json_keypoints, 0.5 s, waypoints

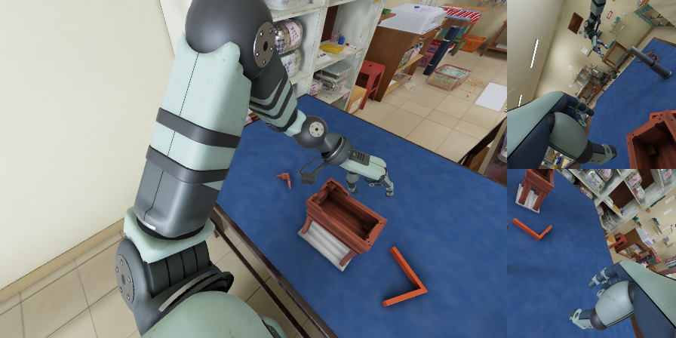R 524 -501 1082, 0 0 -100, 71 71 0, 26, tips 13 13 105, 12 66 106, 5 36 62, -8 34 55. L 486 80 1058, 25 -39 -89, -31 84 -45, 36, tips 12 -6 105, 12 -72 106, 6 -37 62, -9 -34 55. Base. Head 48 48. Camera 107 57 1438, 44 50 -74, 75 -67 0
{"right": {"points": [524.7, -501.4, 1201.7, 508.0, -517.1, 1081.7, 540.6, -484.6, 1081.7], "thumb": [12.8, 12.7, 104.5], "index": [12.3, 66.2, 105.7], "middle": [5.5, 36.5, 62.2], "ring": [-8.3, 34.0, 55.3]}, "left": {"points": [456.2, 125.9, 1165.0, 477.5, 103.0, 1045.8, 495.0, 56.3, 1071.0], "thumb": [12.3, -6.2, 104.6], "index": [12.4, -72.4, 105.7], "middle": [5.5, -37.0, 62.5], "ring": [-8.8, -34.3, 54.8]}, "base": [0.0, 0.0, 0.000], "head": [0.841, 0.837]}

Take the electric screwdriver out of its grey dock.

{"right": {"points": [524.9, -501.6, 1201.5, 508.0, -517.4, 1081.5, 540.9, -484.7, 1081.5], "thumb": [12.6, 12.4, 104.5], "index": [12.3, 65.7, 105.7], "middle": [5.5, 36.5, 62.4], "ring": [-8.3, 34.0, 55.4]}, "left": {"points": [497.3, 105.9, 1166.3, 476.0, 45.4, 1061.1, 509.1, 10.1, 1089.8], "thumb": [12.5, -5.9, 104.6], "index": [12.4, -72.5, 105.7], "middle": [5.5, -37.0, 62.6], "ring": [-8.8, -34.3, 54.9]}, "base": [0.1, 0.1, 0.000], "head": [0.839, 0.837]}
